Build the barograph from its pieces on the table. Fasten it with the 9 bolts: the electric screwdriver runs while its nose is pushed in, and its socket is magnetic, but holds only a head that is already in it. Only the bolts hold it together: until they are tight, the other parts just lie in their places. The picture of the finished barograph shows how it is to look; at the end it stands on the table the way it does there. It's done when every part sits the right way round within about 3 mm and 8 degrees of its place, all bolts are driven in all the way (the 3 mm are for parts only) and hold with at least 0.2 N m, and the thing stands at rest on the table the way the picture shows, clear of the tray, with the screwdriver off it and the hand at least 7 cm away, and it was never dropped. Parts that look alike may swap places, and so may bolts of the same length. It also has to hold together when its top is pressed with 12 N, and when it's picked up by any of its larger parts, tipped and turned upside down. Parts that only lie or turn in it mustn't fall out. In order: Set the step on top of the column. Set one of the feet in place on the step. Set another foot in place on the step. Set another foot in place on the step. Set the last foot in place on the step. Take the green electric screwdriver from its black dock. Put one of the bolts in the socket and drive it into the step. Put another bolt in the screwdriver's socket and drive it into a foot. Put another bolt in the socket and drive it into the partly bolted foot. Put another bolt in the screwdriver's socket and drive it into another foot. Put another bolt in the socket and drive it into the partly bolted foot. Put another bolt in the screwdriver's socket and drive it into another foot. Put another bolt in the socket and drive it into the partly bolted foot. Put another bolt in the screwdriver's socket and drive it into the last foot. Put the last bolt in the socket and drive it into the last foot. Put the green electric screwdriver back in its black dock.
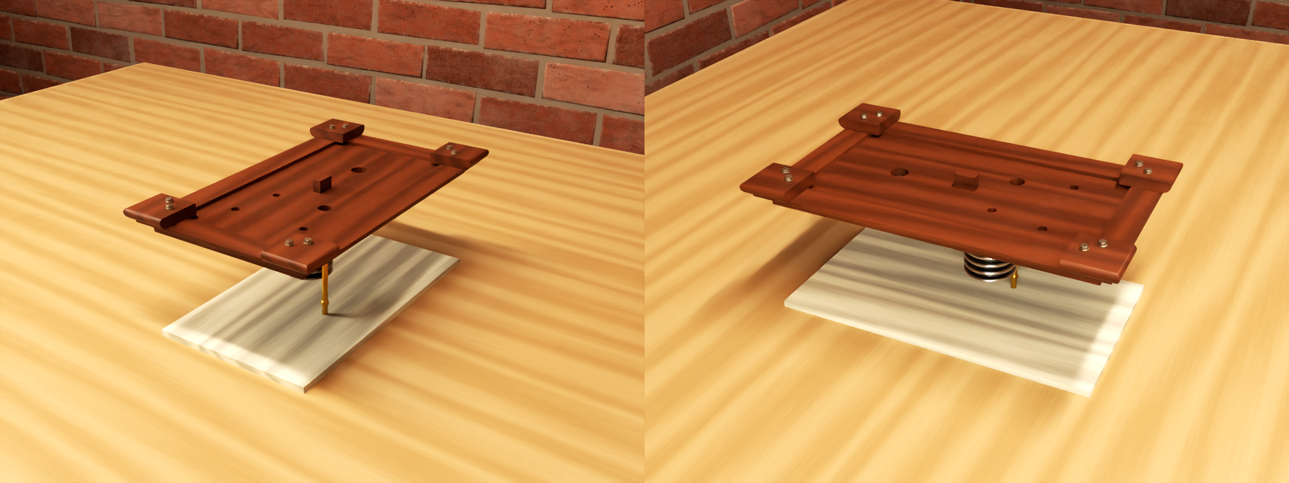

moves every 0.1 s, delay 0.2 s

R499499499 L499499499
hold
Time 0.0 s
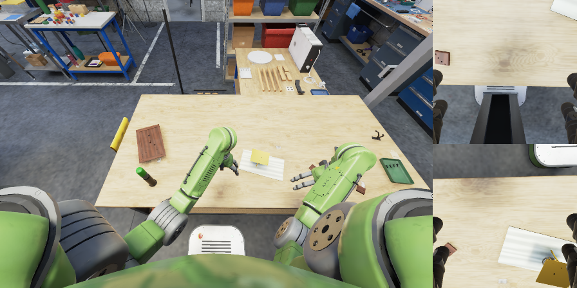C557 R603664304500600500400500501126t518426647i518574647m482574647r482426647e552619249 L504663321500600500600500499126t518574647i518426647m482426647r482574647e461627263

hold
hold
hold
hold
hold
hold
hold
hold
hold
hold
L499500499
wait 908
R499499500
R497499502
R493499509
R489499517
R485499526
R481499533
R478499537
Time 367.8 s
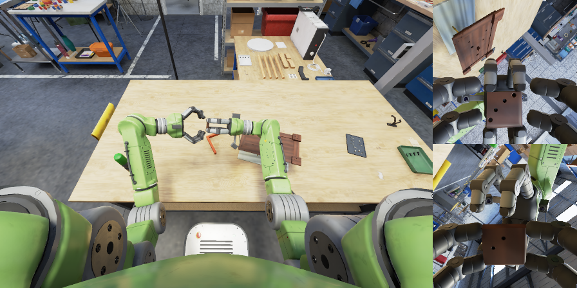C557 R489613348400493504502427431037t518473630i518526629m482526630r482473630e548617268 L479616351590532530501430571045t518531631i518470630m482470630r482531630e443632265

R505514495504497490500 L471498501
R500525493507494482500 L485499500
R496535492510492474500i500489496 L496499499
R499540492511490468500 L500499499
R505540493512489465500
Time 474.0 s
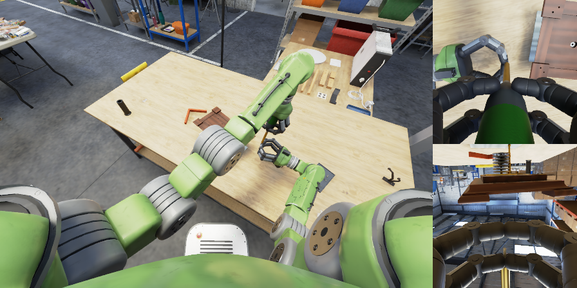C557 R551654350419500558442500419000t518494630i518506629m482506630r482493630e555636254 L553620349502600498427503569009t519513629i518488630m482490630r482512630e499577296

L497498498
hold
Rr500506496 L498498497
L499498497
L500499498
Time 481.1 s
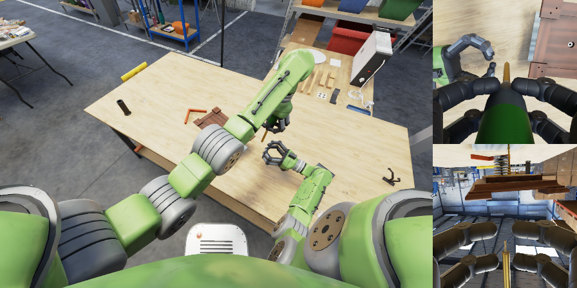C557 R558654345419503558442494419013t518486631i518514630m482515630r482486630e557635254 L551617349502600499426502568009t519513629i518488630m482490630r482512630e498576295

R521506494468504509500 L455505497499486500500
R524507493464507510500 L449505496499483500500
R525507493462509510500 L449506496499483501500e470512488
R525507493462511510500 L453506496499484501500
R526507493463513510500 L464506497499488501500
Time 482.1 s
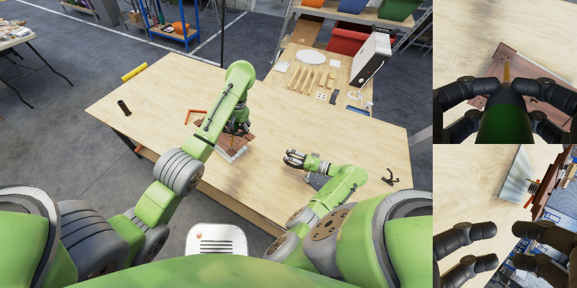C557 R588666338432550553451415518013t518486631i518514630m482515630r482485630e568626259 L516627348503600499405503532009t519513629i518488630m482491630r482512629e475588286

R525506493469524507500
R524507493470525506500
R524507493470527505500 L499499499
R524507493471529505500
R525507494474530504500
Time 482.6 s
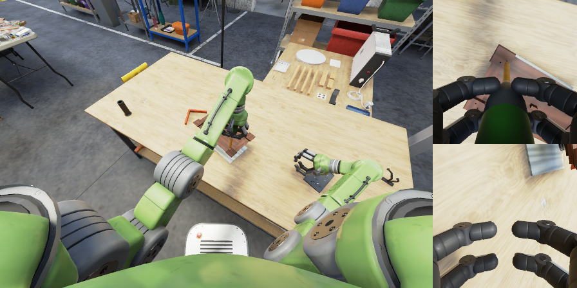C557 R602671334447572545486441579013t518486631i518514630m482515630r482485630e573620261 L516628347503600499405503532009t519513629i518488630m482491630r482511629e475589286

R525508493475531503500t500499500i500501500
R524508493476532502500
R524507493477533501500
R524507493479534500500
R525507494481535499500
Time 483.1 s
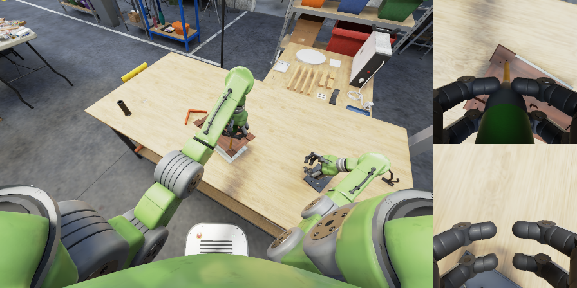C557 R616676330463586534537480591014t518485631i518515630m482515630r482485630e576615264 L516628347503600499405503532009t519513629i518488630m482491630r482511629e475589286

R525508493482536498500
R525508493483537496500
R524508493485537495500
R523507494488536495500e504501507
R520507495490533494500
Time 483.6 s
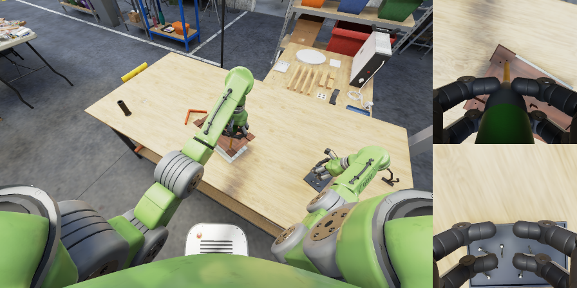C557 R631682326484597519587505549015t518485631i518515630m482515630r482485630e580612268 L516628347503600499405503532009t519513629i518488630m482491630r482511629e475589286

R516507495492528494500
R511506497496519495500
R506508498498511497500
R502508499
R500507499
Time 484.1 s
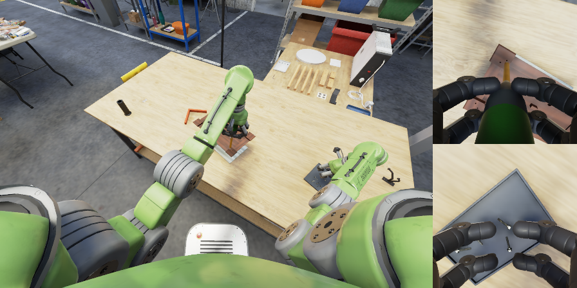C557 R641686324500600509600500499015t518485631i518515630m482515630r482485630e581612271 L516627347503600499405503532009t519513629i518488630m482491630r482511629e475589286

R498504499500500500500
hold
hold
hold
hold
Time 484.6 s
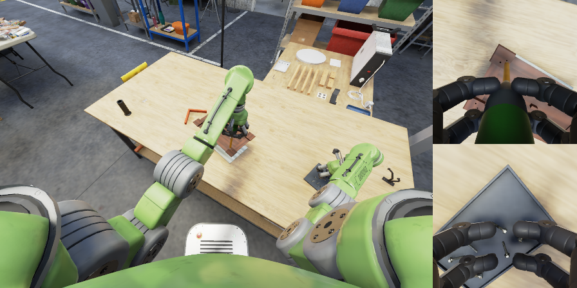C557 R641688324500600508600500498015t518485631i518515630m482515630r482485630e581613271 L516627347503600499405503532009t519513629i518488630m482491630r482511629e475589286

hold
hold
hold
hold
hold
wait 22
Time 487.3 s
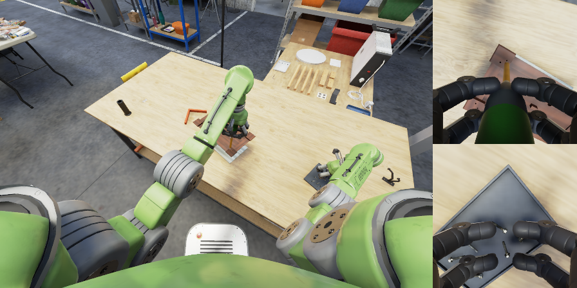C557 R641688324500600508600500498015t518485631i518515630m482515630r482485630e581613271 L516627347503600499405503532009t519513629i518488630m482491630r482511629e475589286

hold
hold
hold
hold
hold
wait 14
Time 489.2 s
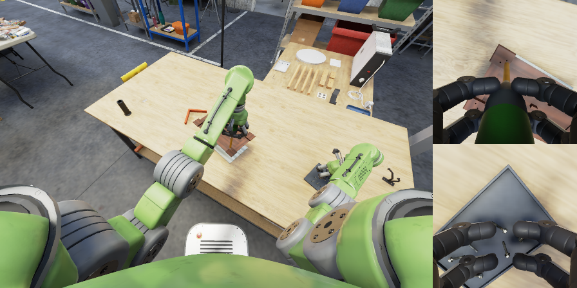C557 R641688324500600508600500498015t518485631i518515630m482515630r482485630e581613271 L516627347503600499405503532009t519513629i518488630m482491630r482511629e475589286

hold
hold
hold
hold
hold
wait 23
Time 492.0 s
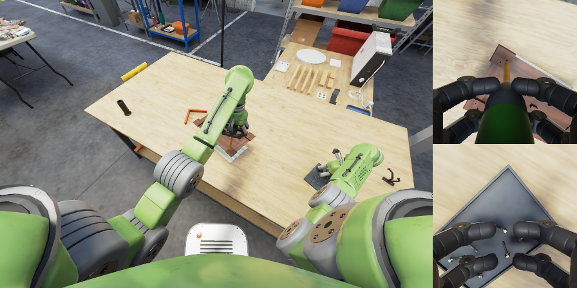C557 R641688324500600508600500498015t518485631i518515630m482515630r482485630e581613271 L516627347503600499405503532009t519513629i518488630m482491630r482511629e475589286

hold
hold
hold
hold
hold
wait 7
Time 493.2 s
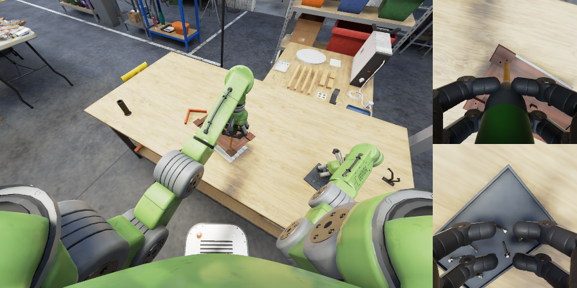C557 R641688324500600508600500498015t518485631i518515630m482515630r482485630e581613271 L516627347503600499405503532009t519513629i518488630m482491630r482511629e475589286

hold
hold
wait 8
L499499498
L499501498
L499502498
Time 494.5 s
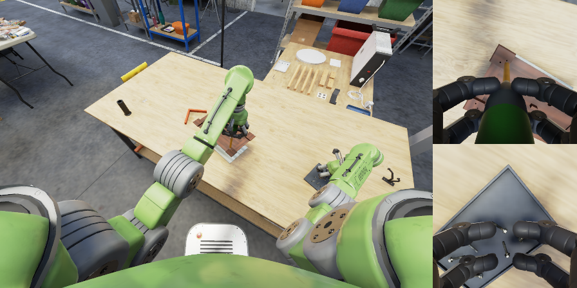C557 R641688324500600508600500498015t518485631i518515630m482515630r482485630e581613271 L516628347503600499405503532009t519513629i518488630m482491630r482511629e475589286

L499501498
L499501499
L498500499
L497499499
hold
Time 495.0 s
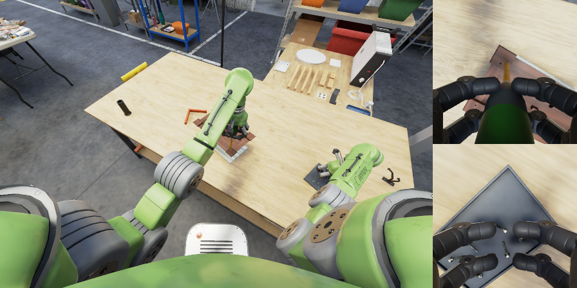C557 R641688324500600508600500498015t518485631i518515630m482515630r482485630e581613271 L516629347503600499405503532009t519513629i518488630m482491630r482511629e475590286

L498499498
hold
L500498498
L500498498
L500499498
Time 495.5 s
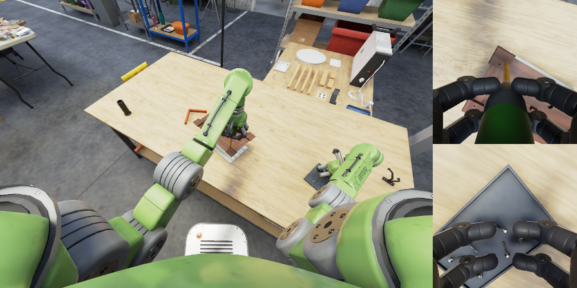C557 R641688324500600508600500498015t518485631i518515630m482515630r482485630e581613271 L515629347503600499405503532009t519513629i518488630m482491630r482511629e475590285

L500499499
L500498500
L499498500
L498499500
hold
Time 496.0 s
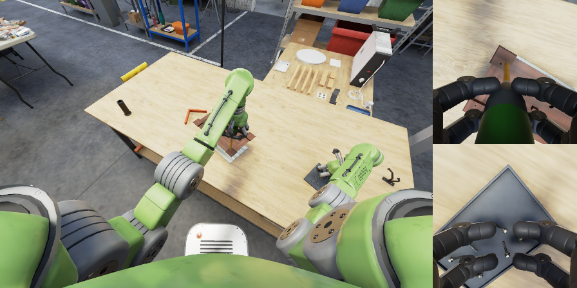C557 R641688324500600508600500498015t518485631i518515630m482515630r482485630e581613271 L516629347503600499405503532009t519513629i518488630m482491630r482511629e475590286

L497499499
hold
L498498498
L499498497
hold
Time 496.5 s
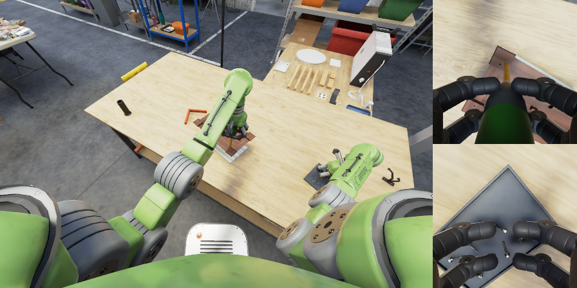C557 R641688324500600508600500498015t518485631i518515630m482515630r482485630e581613271 L515630347503600499405503532009t519513629i518488630m482491630r482511629e474590285

L500499497
L500499498
hold
L499499500
hold
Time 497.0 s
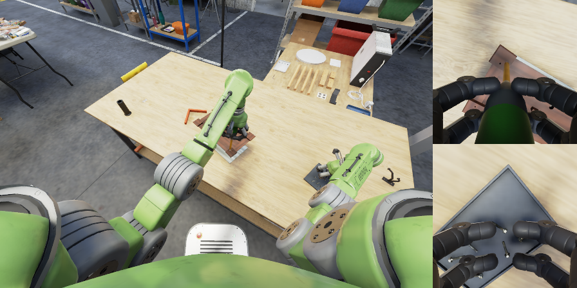C557 R641688324500600508600500498015t518485631i518515630m482515630r482485630e581613271 L516630347503600499405503532009t519513629i518488630m482491630r482511629e475590285

L498499499
L498500499
L499502499e500499499
L499502499
L499501499
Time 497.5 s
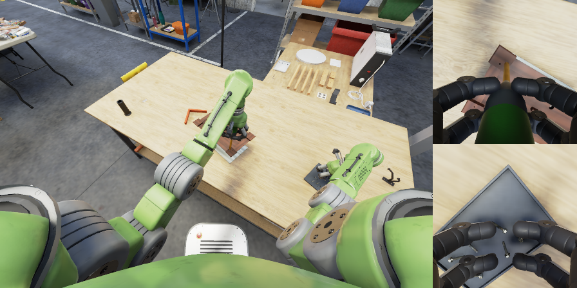C557 R641689324500600508600500498015t518485631i518515630m482515630r482485630e581613271 L515632347503600499405503532009t519513629i518488630m482491630r482511629e474591285

hold
L498499499
L498498498
hold
L499499498
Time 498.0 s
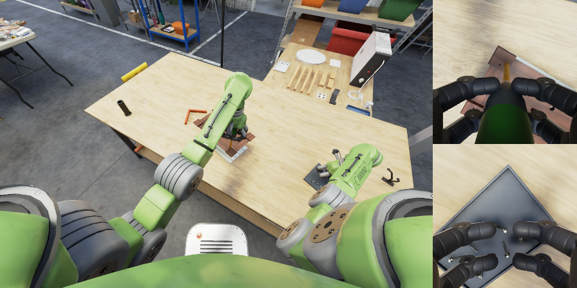C557 R641689324500600508600500498015t518485631i518515630m482515630r482485630e581613271 L515632347503600499405503532009t519513629i518488630m482491630r482511629e474591285

L500499499
L500499499
L499499499
L499500499
hold
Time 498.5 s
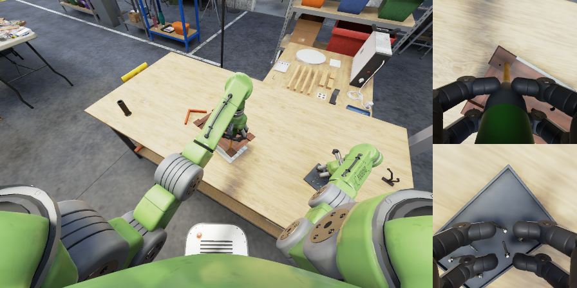C557 R641689324500600508600500498015t518485631i518515630m482515630r482485630e581613271 L516633347503600499405503532009t519513629i518488630m482491630r482511629e474592285

hold
L499500499
hold
hold
hold
hold
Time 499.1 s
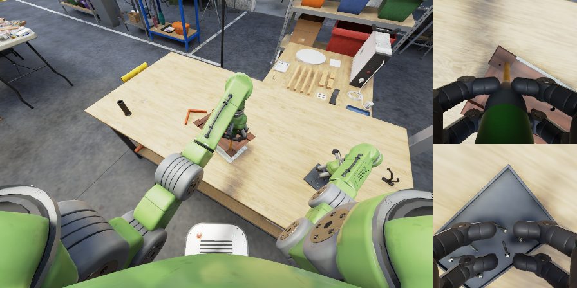C557 R641689324500600508600500498015t518485631i518515630m482515630r482485630e581613271 L516633347503600499405503532009t519513629i518488630m482491630r482511629e475592285

L498501499
L498502499
L499503499
hold
L499502499
hold
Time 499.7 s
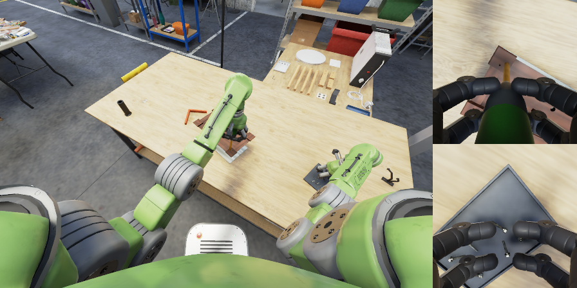C557 R641689324500600508600500498015t518485631i518515630m482515630r482485630e582613272 L516633348503600499405503532009t519513629i518488630m482491629r482511629e474592286

L499503499
hold
hold
Lm500521483
hold
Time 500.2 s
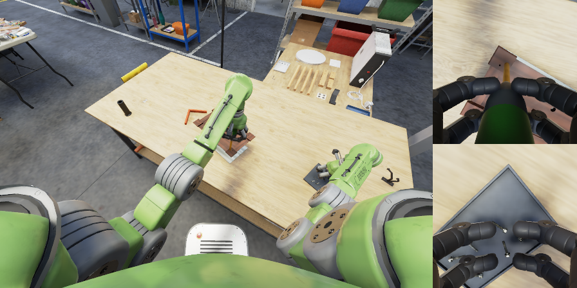C557 R641689324500600508600500498015t518485631i518515630m482515630r482485630e582613272 L516633348503600499405503532009t519513629i518488630m482491629r482511629e475592286

hold
hold
hold
Le498489496
hold
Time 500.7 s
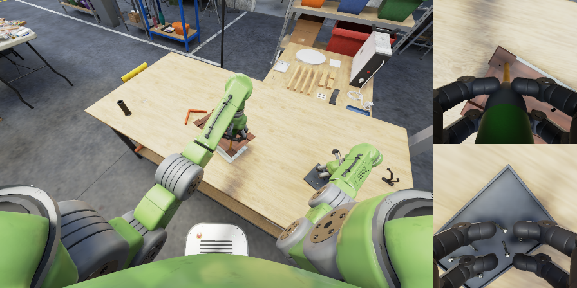C557 R641689324500600508600500498015t518485631i518515630m482515630r482485630e582613271 L516633348503600499405503532009t519513629i518488630m482491629r482511629e475592286

R500499499t500501500
R498504499i500499500 L498503499
R499505501i500499500 L499503499
R499508500t500502499i500497499m500497499r500503499 L499503499
R499509500t500504498i500494497m500493497r500507497
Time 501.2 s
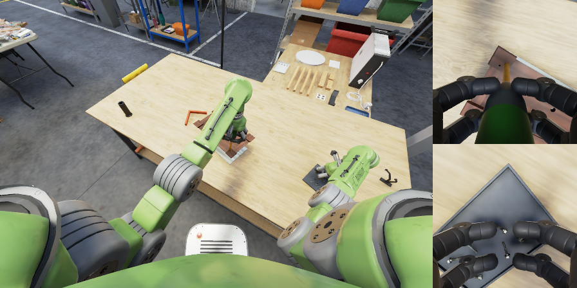C557 R641693324500600508600500498013t518486631i518515630m482515630r482485630e582614272 L516636348503600499405503532009t519513629i518488630m482491629r482511629e474591285

R499507500t500505498i500493497m500493497r500507497
R499504500t500499501i500501501m500502501r500499501 L499503499
R499502499500500499500
hold
Ri500502501m500503502r500497501
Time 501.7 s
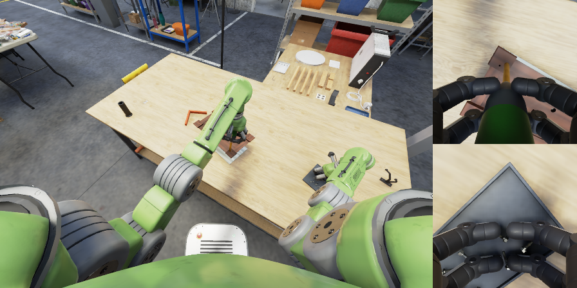C557 R641696324501600508600500498009t518487630i518512630m482512629r482488629e582615272 L516636348503600499405503532009t519513629i518488630m482491629r482511629e474592285

Rr500497502 L499503499
Rt500505500i500496500m500497501r500503501
Rm500496501 L499504499
Rt500505500i500495500m500496501r500504501
Rt500504500i500495501m500496501r500504501
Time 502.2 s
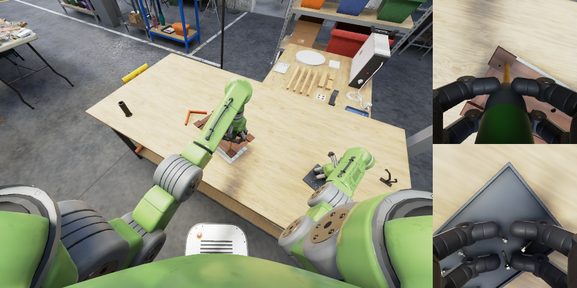C557 R641696325501600508600499498004t518490631i518511630m482511630r482489630e582615273 L516637348503600499405503532009t519513629i518488630m482491629r482511629e474592285

Rt500504500i500495500m500496500r500504500
Rt500503500i500496500m500495500r500505500
Rt500501499i500497498m500498499r500502499
Rt500502497i500495496m500496497r500504497
hold
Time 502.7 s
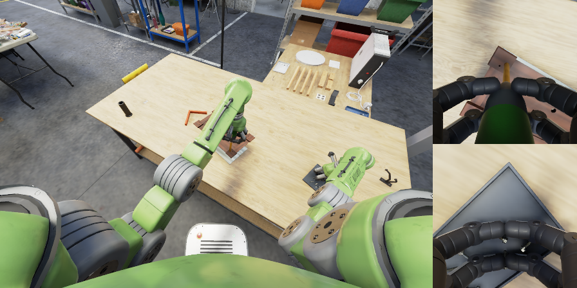C557 R641696325501600508600499498000t518494631i518507632m482507631r482493631e582615273 L516637348503600499405503532009t519513629i518488630m482491629r482511629e474592285

L499504499
Ri500495497m500495497r500505497
Rt500503498i500494497m500494497r500506497
hold
hold
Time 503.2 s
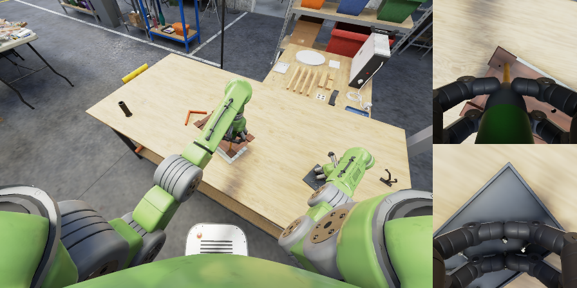C557 R641696325501600508600499498000t518494630i518506630m482507630r482493629e582615273 L516637348503600499405503532009t519513629i518488630m482491629r482511629e474592285

hold
hold
hold
hold
L499504499
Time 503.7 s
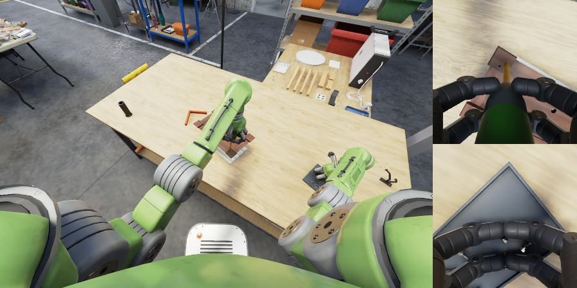C557 R641696325501600508600499498000t518494630i518505630m482507630r482493629e582615272 L516637348503600499405503532009t519513629i518488630m482491629r482511629e474592285

hold
hold
hold
hold
hold
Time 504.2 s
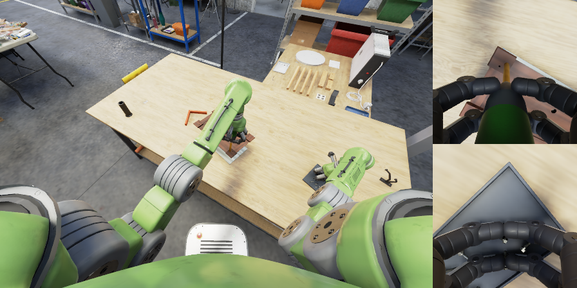C557 R641696325501600508600500498000t518494630i518505630m482507630r482493629e582615273 L516637348503600499405503532009t519513629i518488630m482491629r482511629e474592285

hold
hold
hold
L499504499i500524481
hold
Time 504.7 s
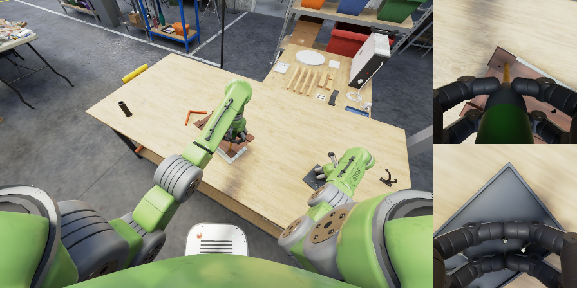C557 R641696325501600508600500498000t518494630i518505630m482507630r482493629e582615273 L516637348503600499405503532009t519513629i518488630m482491629r482511629e474592285

hold
hold
hold
hold
hold
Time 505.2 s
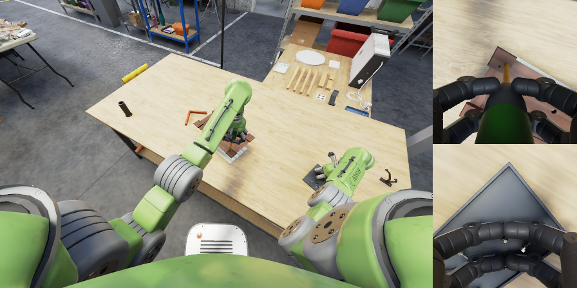C557 R641696325501600508600500498000t518494630i518505630m482507630r482493629e582615273 L516638348503600499405503532009t519513629i518488630m482491629r482511629e474592285

hold
L499504499
hold
hold
hold
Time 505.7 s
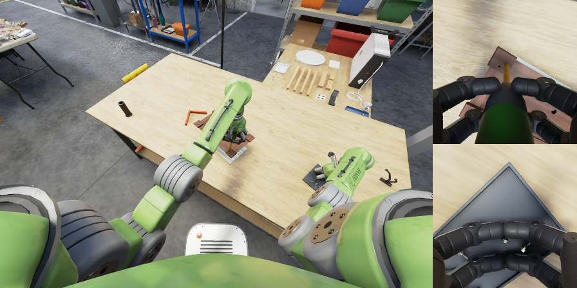C557 R641696325501600508600500498000t518494630i518505630m482507630r482493629e582615273 L516638348503600499405503532009t519513629i518488630m482491629r482511629e474592285

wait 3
R499499499 L499500499500499500500
R499496499 L499488499500497500500
R499492499 L499477499501495500500
R499489499 L499473499e502487502
R499487499 L498478498500499500500
R499488499 L498487498
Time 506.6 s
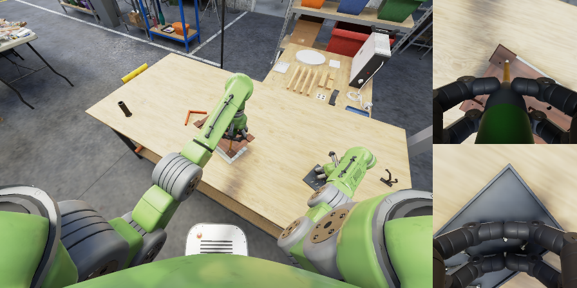C557 R641693324501600508600499498000t518494630i518505630m482507630r482493630e581615271 L515630347503600500404503527009t519513629i518488630m482491629r482511629e474588284

R499491499 L499493499
hold
hold
hold
R499498499
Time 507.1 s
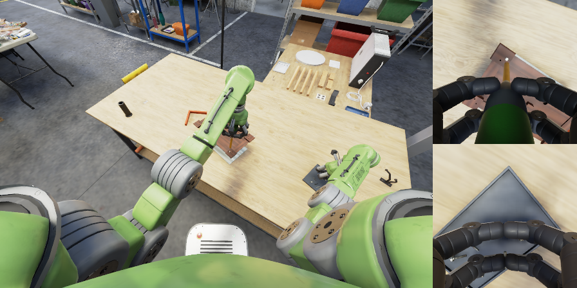C557 R641691324501600508600500498000t518494630i518505630m482507630r482493630e581614271 L516628347502600499404503527009t519513630i518488630m482491629r482511629e474586285

hold
hold
hold
hold
L499498499
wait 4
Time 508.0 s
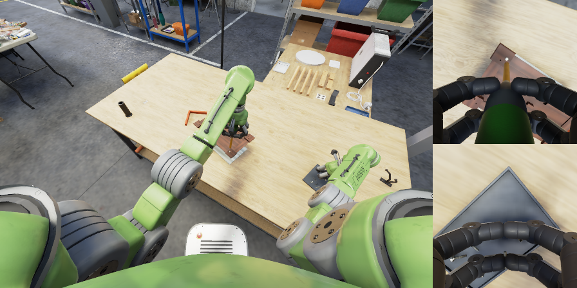C557 R641690324501600508600500498000t518494630i518505630m482507630r482493630e581613271 L516627347502600499404503527009t519513630i518488630m482491629r482511629e474586285

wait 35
L500498499
R498498499501498500500 L502498499
R494497500502494501500 L507496499
R489496501503487503500 L517492500500501500500
R484494503505479504500 L528489501501502499500e519493511
R479491505508472505500 L539485501501503499500
R475489506511466505500 L546483502501503500500
